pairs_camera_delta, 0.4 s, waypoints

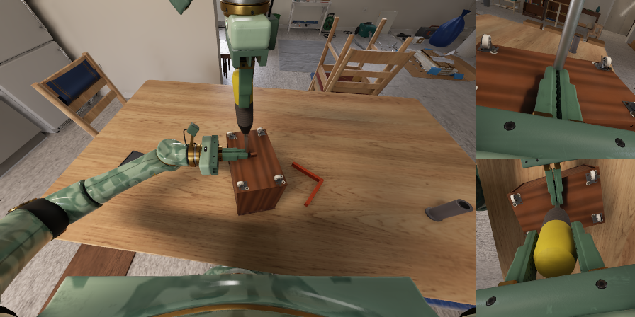R 8 -125 307, -1 59 81, -13 -80 59, 37. L 16 -13 463, 100 -2 5, 4 81 -59, 2. Base. Head 0 54. Camera 562, 0 -59 -81

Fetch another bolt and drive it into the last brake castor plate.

R: position x=+0 y=+0 z=+0 rotation rx=+0.0 ry=-0.2 rz=+0.2 grip=-37 | L: position x=+0 y=-1 z=+0 rotation rx=+0.0 ry=+0.4 rz=-0.3 grip=+8 | base forward=+0 left=+0 turn_left=+0.0 | head pan=+0.0 tilt=-0.1
